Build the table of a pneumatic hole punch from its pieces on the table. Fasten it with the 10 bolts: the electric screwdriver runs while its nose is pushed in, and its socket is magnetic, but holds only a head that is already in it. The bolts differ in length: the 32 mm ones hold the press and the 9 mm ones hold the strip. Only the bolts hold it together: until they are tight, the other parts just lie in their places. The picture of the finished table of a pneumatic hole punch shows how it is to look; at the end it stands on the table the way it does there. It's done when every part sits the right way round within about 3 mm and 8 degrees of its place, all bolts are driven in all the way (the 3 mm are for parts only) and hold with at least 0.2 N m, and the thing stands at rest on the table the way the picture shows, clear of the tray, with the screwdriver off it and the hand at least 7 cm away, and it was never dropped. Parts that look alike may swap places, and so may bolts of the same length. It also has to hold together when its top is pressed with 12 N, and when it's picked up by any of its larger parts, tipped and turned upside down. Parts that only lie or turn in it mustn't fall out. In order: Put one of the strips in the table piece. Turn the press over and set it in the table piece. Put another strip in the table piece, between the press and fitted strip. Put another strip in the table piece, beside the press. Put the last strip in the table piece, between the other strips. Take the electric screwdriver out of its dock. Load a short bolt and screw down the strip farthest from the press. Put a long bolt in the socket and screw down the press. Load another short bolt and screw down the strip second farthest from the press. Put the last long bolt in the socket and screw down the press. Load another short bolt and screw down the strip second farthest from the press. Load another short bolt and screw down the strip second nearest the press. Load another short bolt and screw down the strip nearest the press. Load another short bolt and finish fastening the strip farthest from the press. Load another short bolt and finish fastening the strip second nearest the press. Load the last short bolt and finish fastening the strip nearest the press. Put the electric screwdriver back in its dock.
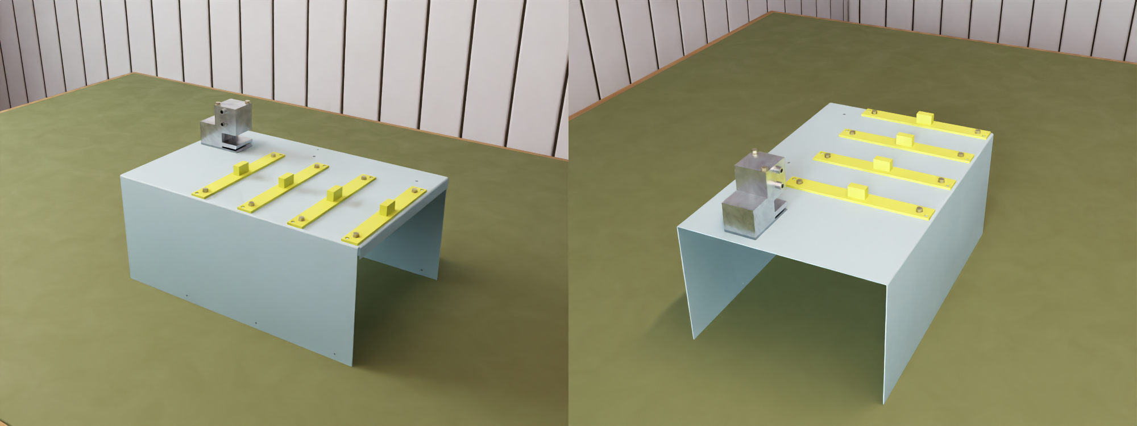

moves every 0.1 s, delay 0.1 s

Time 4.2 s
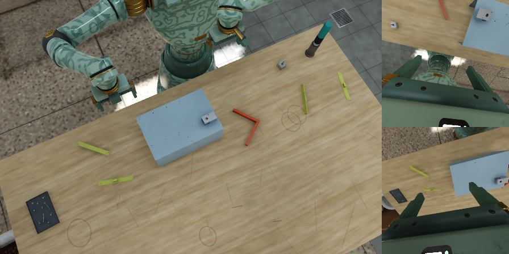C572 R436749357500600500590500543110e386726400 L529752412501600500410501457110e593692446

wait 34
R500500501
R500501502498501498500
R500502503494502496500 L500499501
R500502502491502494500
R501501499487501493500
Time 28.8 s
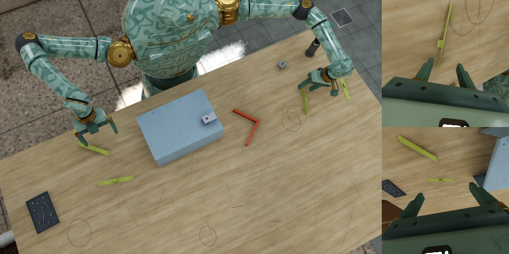C572 R413789336514594469590501543110e356739407 L630832410461592500408461498056e614769471

L503503501500500500468
L504506501
L504509502500500500496
L502510502
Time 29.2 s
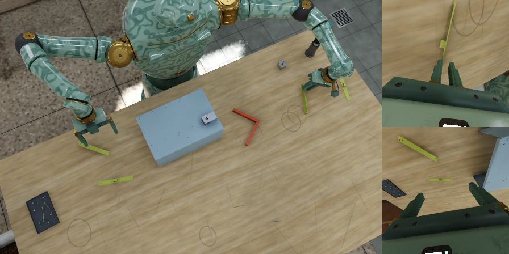C572 R413789336514594469590501543110e356739407 L631834410461592500408461498013e614769470

L498510501
L496508500
L497506500
L498504500
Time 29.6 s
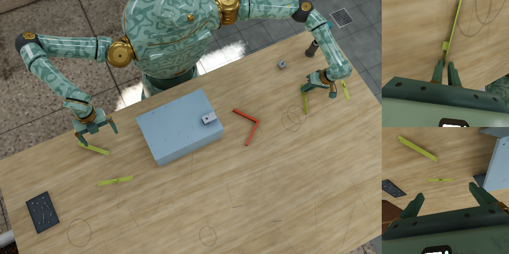C572 R413789336514594469590501543110e356739407 L631838410461592500408461498013e614771470

hold
hold
L500500501500500500487
hold
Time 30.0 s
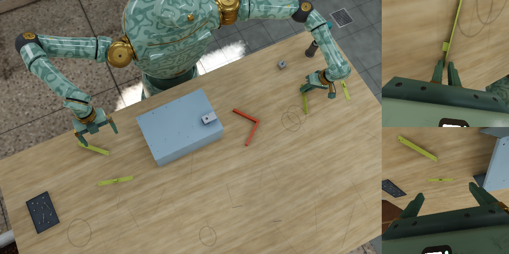C572 R413789336514594469590501543110e356739407 L630839410461592500408461498013e614771470

hold
hold
hold
hold
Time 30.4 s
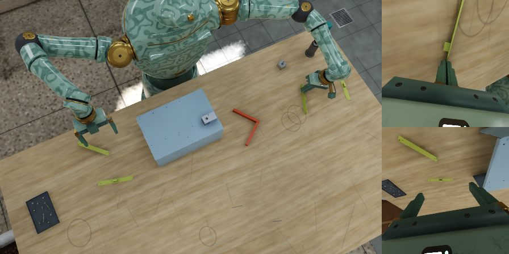C572 R413789336514594469590501543110e356739407 L631839410461592500408461498002e614771470

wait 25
L500499500
R503498500501501499500 L500497500
R508497499502501497500 L499493500
R519495496503503494500 L496487499498502500500
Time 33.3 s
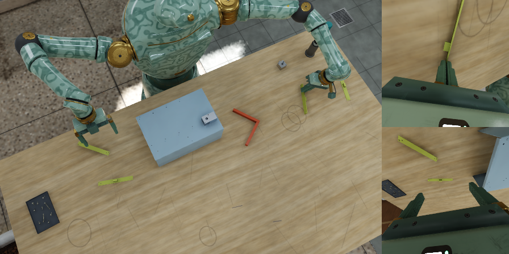C572 R413789336515594469591500542110e356738407 L631839410461592500408461498002e614771470

R530492493505505491500 L492482498496505499500
R541490491508506489500 L484478494492509498500
R549488490510507486491 L475476490488513498500
R552486491511507484500 L469475487485516497500
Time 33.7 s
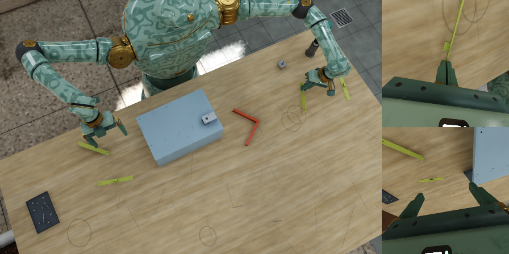C572 R426786333524594476592486536110e359737396 L627832409463593497407463507002e614769474

R553484494512508484470 L464476486482519497500
R553482497513508484500 L462476485481520496500
R552481500514508483473e522488478 L461477485482520495500
R551481506515508483500e515500477 L460477484482520493500
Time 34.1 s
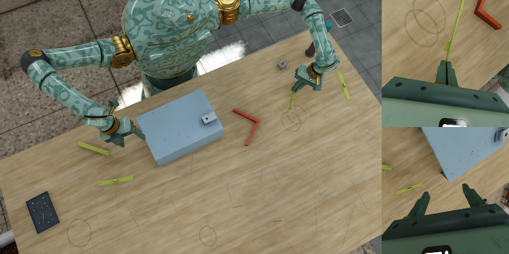C572 R451778331544589491589458518066e372729381 L610821402466592481413477544002e613768483

R550481513517508484481e511509476 L460476484482520492500
R547480521518508484500e508512479 L461475485482520492500
R545479527519507484500e505517481 L462476485482520491500
R542478533520506485500e503522480 L461476485482520490500
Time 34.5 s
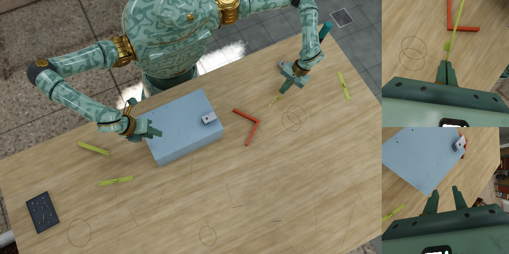C572 R472770337563578506578437494034e376732372 L593810395470589467429502570002e613767485

R538480536520506486500e503523481 L460475485483519489500
R535483537519505488500e504517485 L461474485483518487500
R532486536517503490503e507510488 L461474484483518486500
R527492528513502492500e508507490 L462475484484518486500
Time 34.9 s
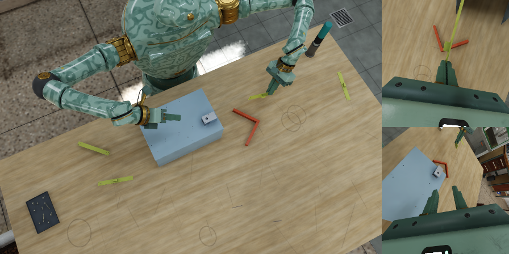C572 R488763352576561520564430469034e379739365 L576800388475584452455533583002e613764481

R522498520509502494500e508506490 L462476484485518485500e501489478
R516501513505501497495 L462476484485517484500
R510501507e507503494 L461475485485516484500
R505502503 L461475486485516483500e497484468
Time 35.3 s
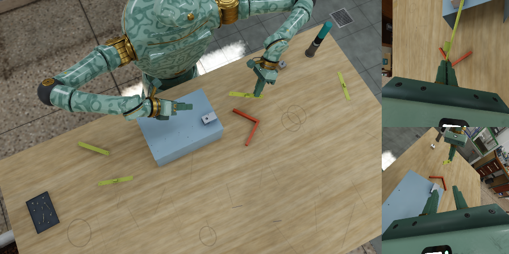C572 R496762359580554525559430459032e382740362 L562791382479579442484556581002e613761473

L462475486486516482500
L462474487486515481500
L463475486486514480500
L463475485487513480500
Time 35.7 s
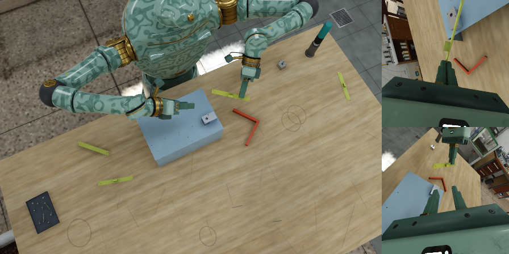C572 R498762360581554525559430459032e383740362 L545780376485570430519572567002e611753458

L461475486487512479500
L461475487487512478500
L463475486488512478500
L465478485489510479500
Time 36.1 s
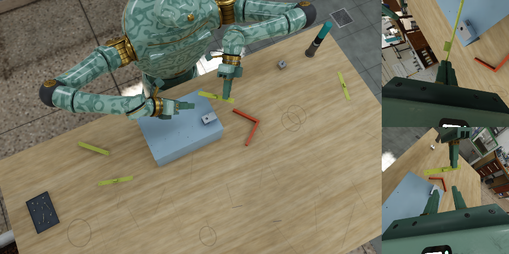C572 R498762360581554525559430459032e383740362 L529769369491559420554570546002e601741440

L467481484490509481500
L473485485492507485500
L480491486495505489500
L489497489497503494500
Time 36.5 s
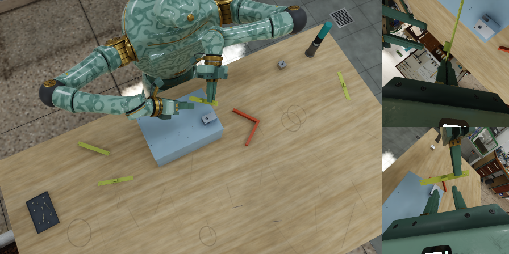C572 R498762360581554525559430459032e383740362 L514761361496549413579555527002e586730426

L495501493
L499502497499500500500
hold
hold
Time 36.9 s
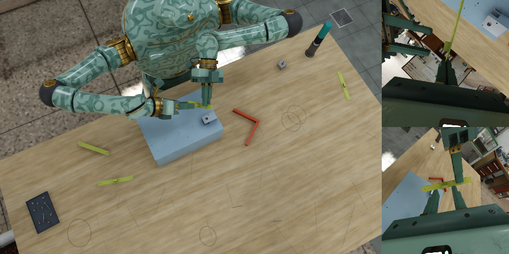C572 R498763360581554525559430459032e383740362 L512761358496547412581553525002e584731424

hold
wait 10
R502500500
R504501501e503504495
R507504502
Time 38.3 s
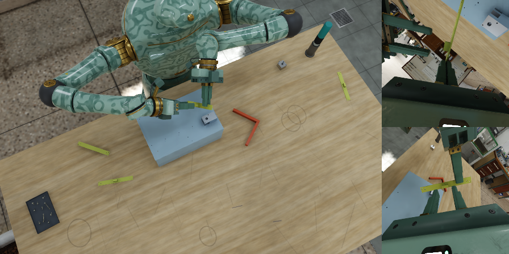C572 R498763359581554525559430459032e383740361 L512761358496547412581553525002e584731424

R510507503
R511509504e509502494
R511508504 L500500500
R508506502
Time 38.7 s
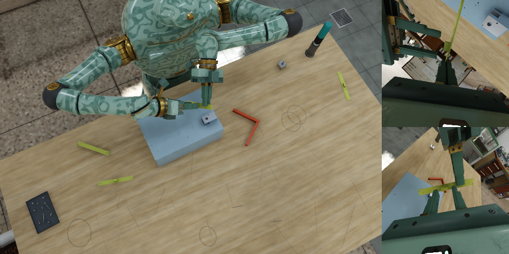C572 R502765361580554525559430459032e386741359 L512761358496547412581553525002e584731424

R506503502
R505503503
hold
R501501501
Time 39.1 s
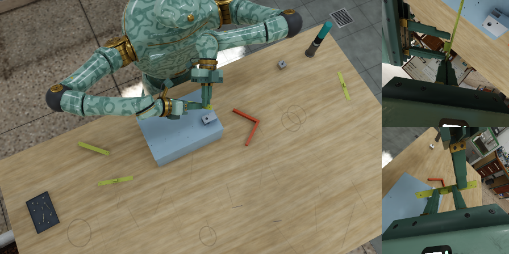C572 R505768361581554525559430459032e389741357 L512761358496547412581553525002e584731424

hold
R500499501500500500468
hold
hold
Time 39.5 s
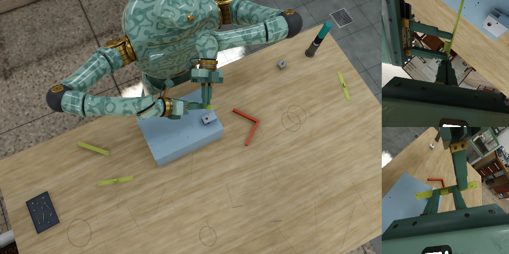C572 R506768361581554525559430459027e389741357 L512761358496547412581553525002e584731424

hold
hold
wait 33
L499500501501500500514
L499500501501500500511
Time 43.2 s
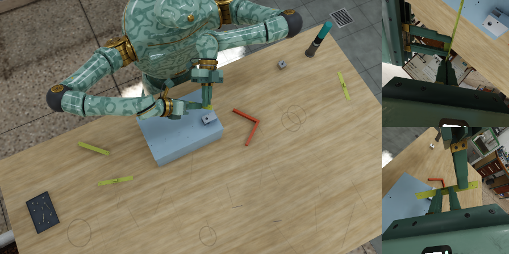C572 R506768361580554525559431459017e389741357 L512761358496547412581553525002e584731424

hold
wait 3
L500499501
L500497504
L500495509
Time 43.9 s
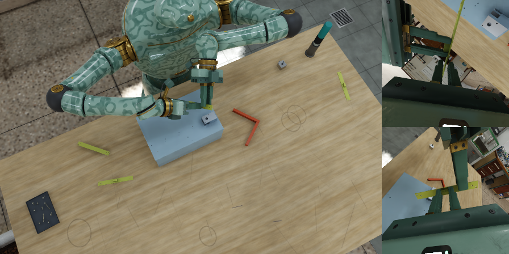C572 R506768361581554525559430459017e389741357 L512761358496548412581553525013e584730424

L502494515501500501500
L506496520503498502500
L514503525508496505500
R499499500 L522510528513494507500
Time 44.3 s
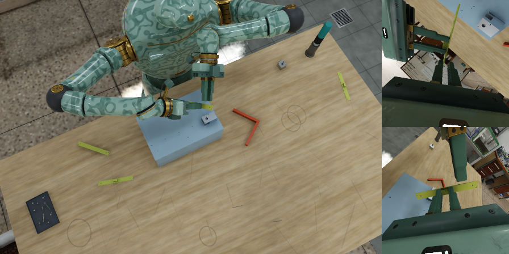C572 R506768361581554525559430459017e389741357 L513759364496549413580554527013e586728428

R497497500 L530517529517492509500
R493496499500501501500 L535523529519490511500
R486498497501502504500 L538527531520489511500
R479501495502503507500 L539528532520489510505
